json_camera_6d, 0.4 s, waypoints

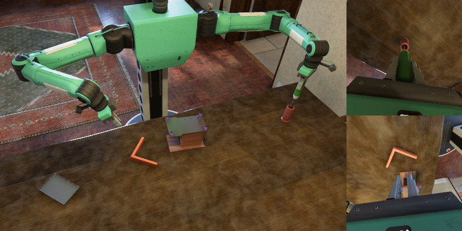R -237 28 1196, 39 56 73, -27 -69 68, 14. L 628 -147 1376, -3 70 71, -69 50 -52, 29. Camera 1096, 2 -71 -71
{"right": {"position": [-0.237, 0.028, 1.196], "rotation": [-0.880, 0.461, 0.112, -0.273, -0.685, 0.675], "gripper": 0.014}, "left": {"position": [0.628, -0.147, 1.376], "rotation": [0.726, 0.503, -0.469, -0.687, 0.503, -0.524], "gripper": 0.029}}

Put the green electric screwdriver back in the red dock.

{"right": {"position": [-0.237, 0.028, 1.196], "rotation": [-0.879, 0.462, 0.114, -0.273, -0.686, 0.675], "gripper": 0.014}, "left": {"position": [0.627, -0.111, 1.412], "rotation": [0.719, 0.508, -0.475, -0.695, 0.495, -0.522], "gripper": 0.001}}
